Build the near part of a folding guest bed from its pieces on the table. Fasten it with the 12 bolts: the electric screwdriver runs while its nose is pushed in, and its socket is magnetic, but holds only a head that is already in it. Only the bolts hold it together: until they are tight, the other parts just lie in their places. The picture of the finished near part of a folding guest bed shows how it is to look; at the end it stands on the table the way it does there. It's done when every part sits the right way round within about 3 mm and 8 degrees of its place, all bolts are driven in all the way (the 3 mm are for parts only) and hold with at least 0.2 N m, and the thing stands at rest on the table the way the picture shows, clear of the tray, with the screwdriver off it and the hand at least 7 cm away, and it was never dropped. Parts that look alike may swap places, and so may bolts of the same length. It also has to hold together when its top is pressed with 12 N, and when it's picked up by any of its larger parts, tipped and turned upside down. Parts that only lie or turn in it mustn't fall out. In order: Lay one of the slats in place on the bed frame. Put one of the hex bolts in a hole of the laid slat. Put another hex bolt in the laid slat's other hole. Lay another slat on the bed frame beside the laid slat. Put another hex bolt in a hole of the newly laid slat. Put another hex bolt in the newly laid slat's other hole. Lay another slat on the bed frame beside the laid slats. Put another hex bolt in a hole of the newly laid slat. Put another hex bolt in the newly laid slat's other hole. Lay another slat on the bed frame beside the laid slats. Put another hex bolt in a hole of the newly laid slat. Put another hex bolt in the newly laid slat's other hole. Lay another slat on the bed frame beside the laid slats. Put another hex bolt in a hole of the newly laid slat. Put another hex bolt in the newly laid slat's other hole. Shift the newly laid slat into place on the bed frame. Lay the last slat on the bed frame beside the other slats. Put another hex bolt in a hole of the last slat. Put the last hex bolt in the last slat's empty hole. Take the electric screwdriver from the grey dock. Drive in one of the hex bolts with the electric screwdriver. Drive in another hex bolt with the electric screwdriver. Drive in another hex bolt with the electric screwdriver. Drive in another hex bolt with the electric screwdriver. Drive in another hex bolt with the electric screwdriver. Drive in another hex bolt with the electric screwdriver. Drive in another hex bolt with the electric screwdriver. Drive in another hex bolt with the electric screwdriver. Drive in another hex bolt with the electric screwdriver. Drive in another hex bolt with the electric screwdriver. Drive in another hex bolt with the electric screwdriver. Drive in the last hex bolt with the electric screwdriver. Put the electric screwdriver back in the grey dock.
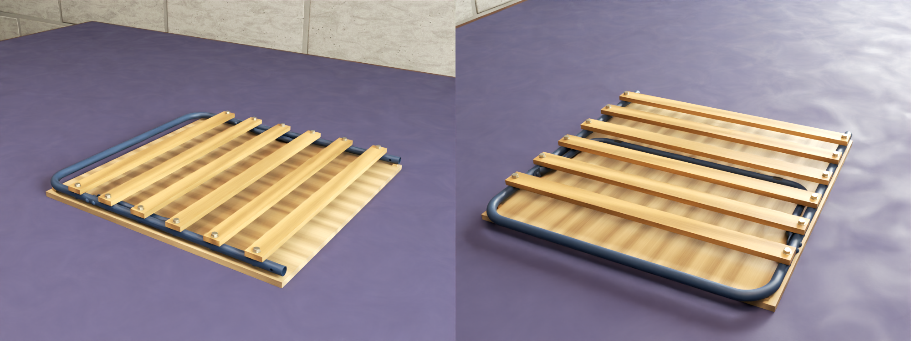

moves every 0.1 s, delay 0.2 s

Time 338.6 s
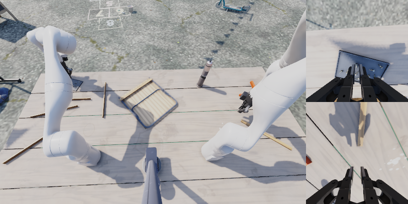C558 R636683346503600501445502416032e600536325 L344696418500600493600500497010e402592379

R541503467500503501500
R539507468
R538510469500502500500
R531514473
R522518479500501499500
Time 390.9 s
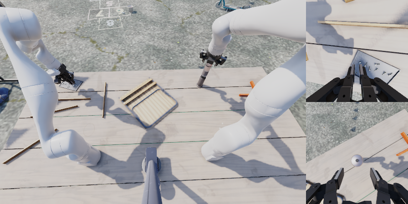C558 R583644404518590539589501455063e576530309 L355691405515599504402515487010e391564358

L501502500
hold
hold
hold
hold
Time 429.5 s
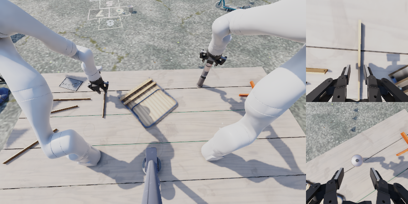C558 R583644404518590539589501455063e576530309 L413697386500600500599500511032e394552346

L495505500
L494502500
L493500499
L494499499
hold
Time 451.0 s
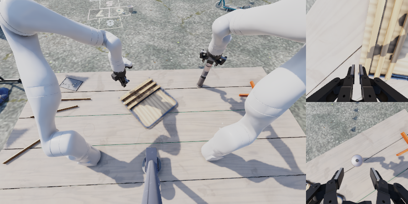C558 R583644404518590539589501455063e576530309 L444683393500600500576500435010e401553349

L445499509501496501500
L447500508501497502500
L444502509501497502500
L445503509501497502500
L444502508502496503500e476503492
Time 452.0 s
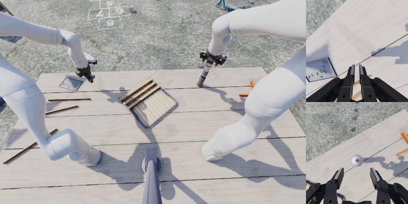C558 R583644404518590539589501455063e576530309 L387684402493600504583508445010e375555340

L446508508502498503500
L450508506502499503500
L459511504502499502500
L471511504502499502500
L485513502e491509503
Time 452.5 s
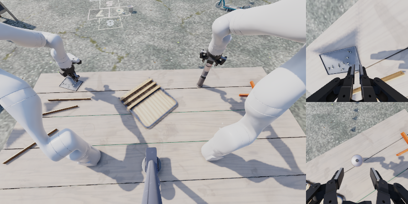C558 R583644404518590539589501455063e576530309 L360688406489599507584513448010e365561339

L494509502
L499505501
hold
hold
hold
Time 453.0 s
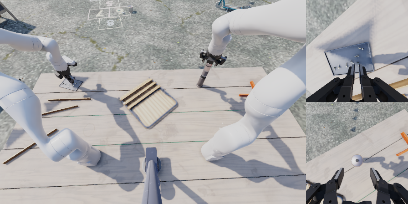C558 R583644404518590539589501455063e576530309 L353692407487599508584515449010e362563341

hold
L500500500
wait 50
L499503500500498501500
L499507500500493501500
L499511501499490500500
L499511501499489500500
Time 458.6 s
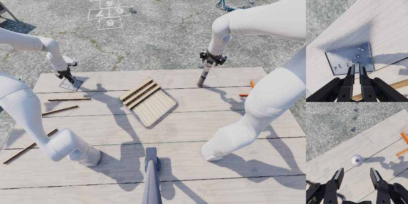C558 R583644404518590539589501455063e576530309 L353693407486599508585516451010e363564342

L499510501500491500500
L500510501500493500500
L500509501500496500500
L501508500
L499506499
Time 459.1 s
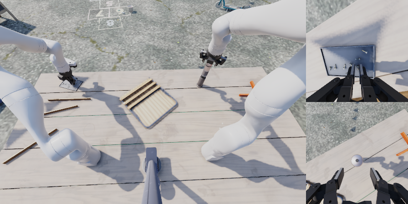C558 R583644404518590539589501455063e576530309 L353699407486599505592515465010e365567347

L500505500
L500502500
L500501500
L500501500500500500497
hold
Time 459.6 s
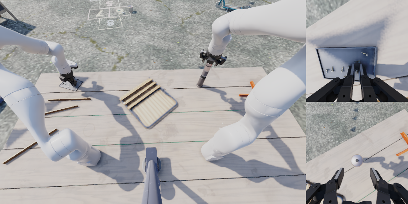C558 R583644404518590539589501455063e576530309 L353701407485599505592515465010e364568347

hold
hold
L500501499500500501497
hold
L500501500500500500500
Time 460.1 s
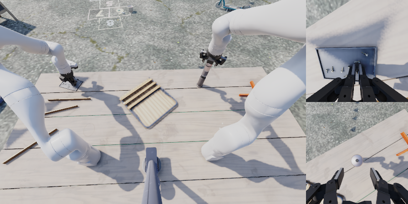C558 R583644404518590539589501455063e576530309 L353701407485599505592516465006e365568348

hold
hold
L500501500
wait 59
L501496500
L501489499500499500500
L501485497502493499500
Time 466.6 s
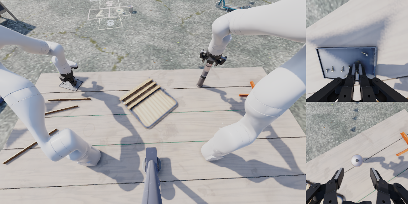C558 R583644404518590539589501455063e576530309 L353701407485599505592516465006e365568348

L502486492504487498500
L502490485505480498500
L503490482507475498500
L503490480508472498500
L504491478508471498500
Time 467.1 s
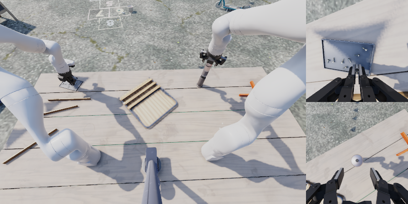C558 R583644404518590539589501455063e576530309 L355695403486599507598515487006e369559341

L504492478507471498500
L505494479507471499500e529481492
L504494480507472500500
L504494480507472500500
L503495480506473501500
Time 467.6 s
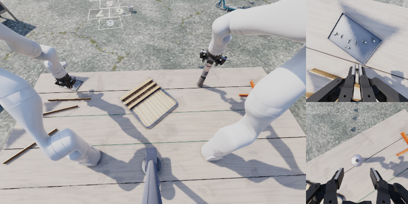C558 R583644404518590539589501455063e576530309 L358691392483598513591510540006e381549336

L505496482506474501500
L505497483505474501500
L505497482505474502500
L506498482504475502500
L506497482504476502500
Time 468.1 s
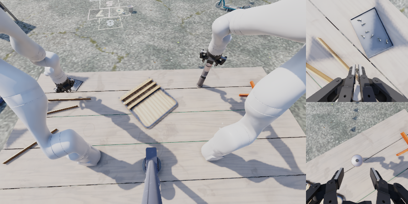C558 R583644404518590539589501455063e576530309 L360689383476596514561504579006e397544335

L505497483503476502500
L506497483503476503500
L505498484502475503500
L506499484502475503500
L506499484501474503500
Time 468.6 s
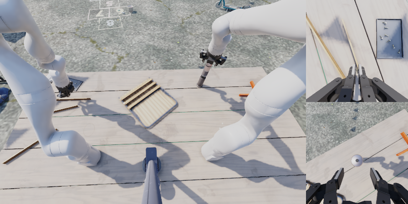C558 R583644404518590539589501455063e576530309 L363687375467594508520499598006e414543337

L507498483501473503500
L508497482501471504500
L509498481500470504500
L510498483499470503500
L510499483498470503500e517511512
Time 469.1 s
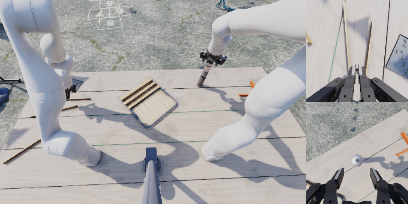C558 R583644404518590539589501455063e576530309 L366686367462592493471495596006e429547341

L512499484498470503500
L512499483497470503500
L513499483497470502500
L514499483497470502500
L515499484496470501500
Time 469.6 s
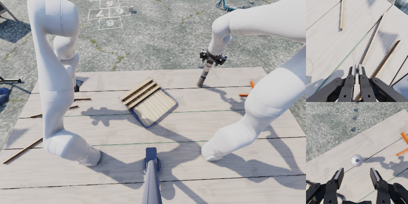C558 R583644404518590539589501455063e576530309 L371685358466589471426494567006e436553347

L516499485495470500500
L516500485495469500500
L517500485494470499500
L518499487494470498500
L519499488494469498500e480512516
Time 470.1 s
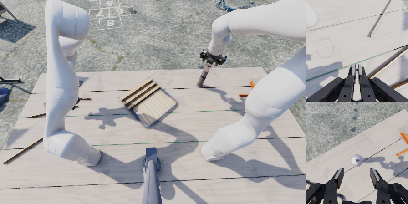C558 R583644404518590539589501455063e576530309 L379684350485586451402494518006e436560356

L521500489494469497500
L523501489494470496500
L525501491494470495500
L526500493493470494500
L528499494493470493500
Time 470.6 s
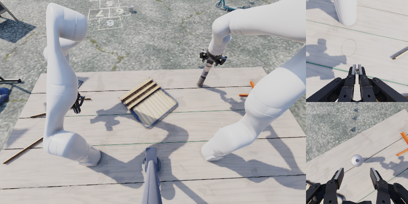C558 R583644404518590539589501455063e576530309 L389684343517581443406496466006e427566363

L530499496494470492500
L533500498495470491500
L536501500495470490500
L541501503495471488500
L546501506495471487500
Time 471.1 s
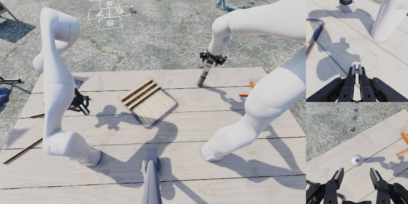C558 R583644404518590539589501455063e576530309 L406684341554570454437499423006e416571368

L550502510496473487500
L553503514497475487500
L553504519498479486500
L551504522499483487500
L548506524500486488500
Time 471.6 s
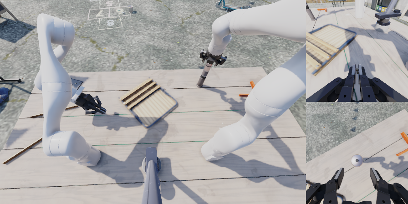C558 R583644404518590539589501455063e576530309 L431686345583552482479500402006e409580373

L546508523500489489500
L538510520500493490500
L529511516501495493500e497521509
L518512511501497495500
L508511505
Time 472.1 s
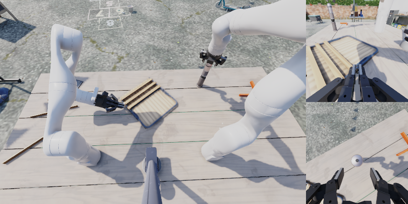C558 R583644404518590539589501455063e576530309 L454690357593535497497500400006e411592380

L502508501
L500504500501499500500
hold
hold
hold
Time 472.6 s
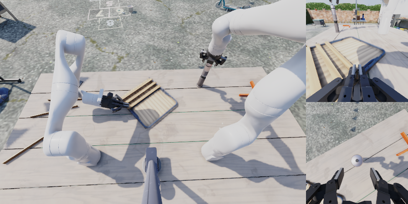C558 R583644404518590539589501455063e576530309 L458694358595532499499501400006e410596381

hold
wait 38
L500500499
L500501498
L499502498
L499503499
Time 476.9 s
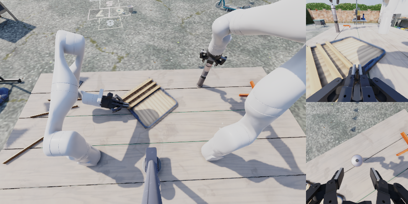C558 R583644404518590539589501455063e576530309 L458694358595532500499501400006e410597382

L500504499
L503504499
L503503500
L501502500
hold
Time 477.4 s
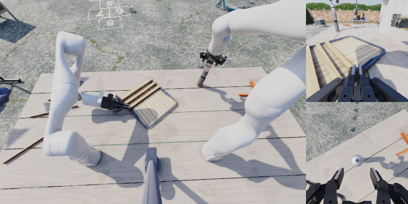C558 R583644404518590539589501455063e576530309 L458696358595532500499501400006e410598382

L499501500
hold
hold
hold
hold
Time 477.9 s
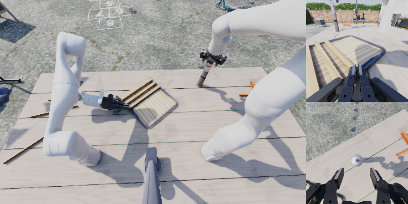C558 R583644404518590539589501455063e576530309 L458696358595532500499501400006e410599382

hold
hold
hold
hold
hold
